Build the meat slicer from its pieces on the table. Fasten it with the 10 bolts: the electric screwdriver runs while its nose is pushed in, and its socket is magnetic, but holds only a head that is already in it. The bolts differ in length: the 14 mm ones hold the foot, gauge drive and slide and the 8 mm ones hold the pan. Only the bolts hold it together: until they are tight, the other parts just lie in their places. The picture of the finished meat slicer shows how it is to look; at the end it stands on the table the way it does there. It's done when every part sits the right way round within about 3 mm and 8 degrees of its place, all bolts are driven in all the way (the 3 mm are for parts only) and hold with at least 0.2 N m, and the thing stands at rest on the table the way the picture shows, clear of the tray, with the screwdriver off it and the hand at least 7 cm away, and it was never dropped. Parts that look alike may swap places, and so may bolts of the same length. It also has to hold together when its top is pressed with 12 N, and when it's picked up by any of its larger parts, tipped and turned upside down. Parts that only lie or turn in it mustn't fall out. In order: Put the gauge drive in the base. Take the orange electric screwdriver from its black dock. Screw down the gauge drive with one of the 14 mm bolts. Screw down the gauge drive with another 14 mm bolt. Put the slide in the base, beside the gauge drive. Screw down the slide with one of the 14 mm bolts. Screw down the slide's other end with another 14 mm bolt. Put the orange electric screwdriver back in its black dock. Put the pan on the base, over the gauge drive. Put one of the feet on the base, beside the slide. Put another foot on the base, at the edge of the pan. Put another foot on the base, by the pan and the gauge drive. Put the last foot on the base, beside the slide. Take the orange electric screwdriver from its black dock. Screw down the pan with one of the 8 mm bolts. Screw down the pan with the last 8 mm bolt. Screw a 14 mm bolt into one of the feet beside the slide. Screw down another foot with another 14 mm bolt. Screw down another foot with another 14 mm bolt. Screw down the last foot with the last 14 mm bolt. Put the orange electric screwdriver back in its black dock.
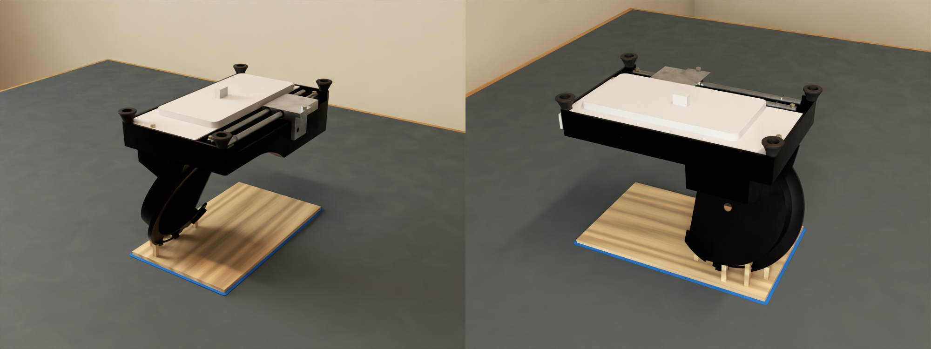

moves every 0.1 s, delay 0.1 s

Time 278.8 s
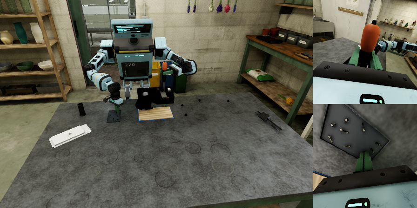C532 R420707543500600500420500560002e363640593 L506625550411499455455500589029e574652645

hold
hold
hold
L500506499
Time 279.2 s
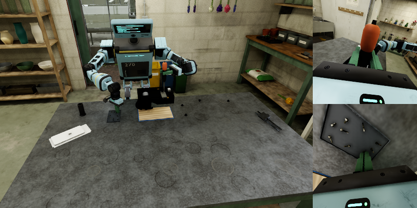C532 R420707543500600500420500560002e363640593 L506626550411499455455500589029e574652645

hold
hold
hold
hold
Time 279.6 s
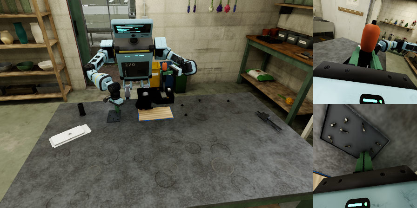C532 R420707543500600500420500560002e363640593 L506626550411499455455500589029e574652645

hold
hold
hold
hold
